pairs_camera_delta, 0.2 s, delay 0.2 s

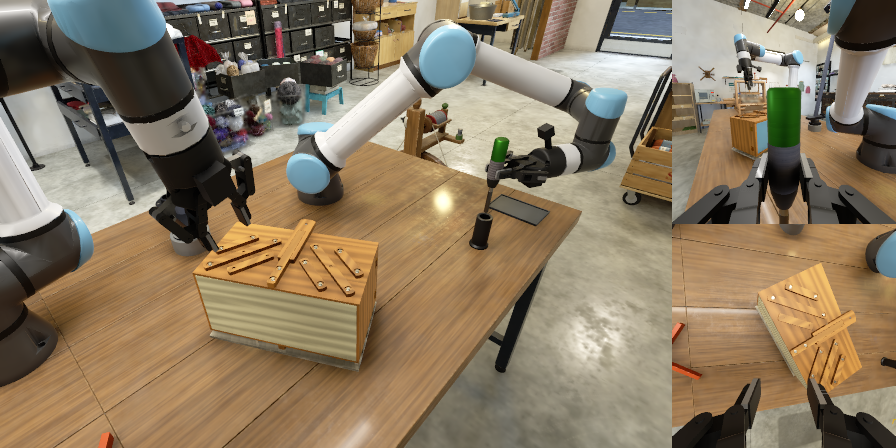R -152 1 517, 13 65 75, 67 -62 42, 50. L 380 -124 879, -96 17 -22, -28 -54 80, 30. Camera 619, -3 -82 -57

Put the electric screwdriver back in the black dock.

R: position x=-65 y=+34 z=-48 rotation rx=+2.1 ry=+2.5 rz=-3.0 | L: position x=+0 y=+0 z=+0 rotation rx=+0.0 ry=+0.0 rz=-0.1 grip=-10
